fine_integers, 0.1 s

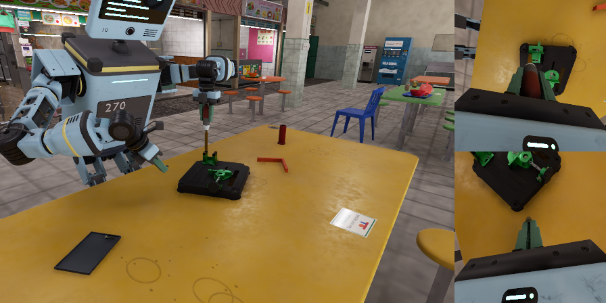R 523 -140 140, 10 58 -81, 99 -17 0, 4. L 417 192 237, -1 1 -100, 96 26 -1, 30. Base. Camera 1229 -688 529, -58 74 -35, 78 63 3
52313,-14006,14019,-20361,-17135,-6654,383,41741,19183,23706,-18997,-24916,0,2974,0,0,0

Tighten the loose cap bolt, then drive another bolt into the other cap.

52315,-14012,14005,-20362,-17135,-6654,0,41736,19183,23206,-19016,-24946,-35,75,-1,10,0
